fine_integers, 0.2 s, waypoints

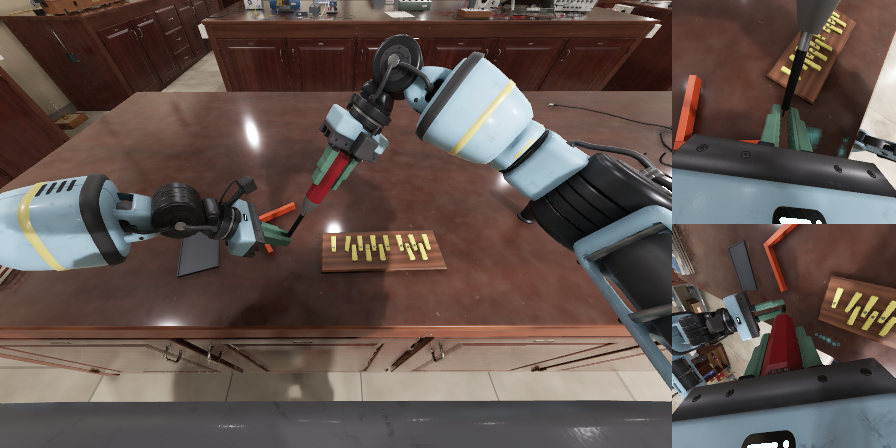R 553 17 225, -22 54 -81, 31 -75 -59, 33. L 514 118 92, 26 -65 -71, -93 -38 0, 12. Base. Head 0 50. Camera 204 0 509, 64 0 -77, 0 -100 0
55336,1747,22542,-24754,-4880,1542,3309,51351,11799,9179,21355,-14337,8689,1188,0,0,0,-24,8727

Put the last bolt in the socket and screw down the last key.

55199,1960,22362,-24686,-4859,1559,0,51410,11616,9444,21296,-14302,8813,1658,0,0,0,-30,8726
